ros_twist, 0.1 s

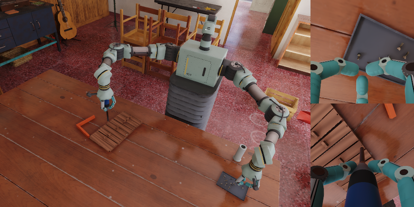R 543 -397 147, -2 0 -100, -96 -26 2, 22, tips 0 -18 145, 17 9 146, -17 9 146. L 551 466 37, 0 -1 -100, 72 -69 1, 13, tips 0 15 132, 12 -7 132, -13 -7 132. Base. Camera 1290 244 997, -71 -30 -64, -45 89 8

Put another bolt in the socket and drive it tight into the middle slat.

right_twist: {linear: {x: -0.001, y: -0.003, z: -0.002}, angular: {x: 0.00, y: 0.00, z: 0.00}}
right_gripper: {position: 0.007}
right_thumb: {thumb_x: 0.000, thumb_y: 0.000, thumb_z: 0.000}
right_index: {index_x: 0.000, index_y: 0.000, index_z: 0.000}
right_middle: {middle_x: 0.000, middle_y: 0.000, middle_z: 0.000}
left_twist: {linear: {x: -0.004, y: 0.000, z: -0.003}, angular: {x: 0.00, y: 0.00, z: 0.00}}
left_gripper: {position: 0.013}
left_thumb: {thumb_x: 0.000, thumb_y: 0.000, thumb_z: 0.000}
left_index: {index_x: 0.000, index_y: 0.000, index_z: 0.000}
left_middle: {middle_x: 0.000, middle_y: 0.000, middle_z: 0.000}
cmd_vel: {linear: {x: 0.000, y: 0.000}, angular: {z: 0.00}}
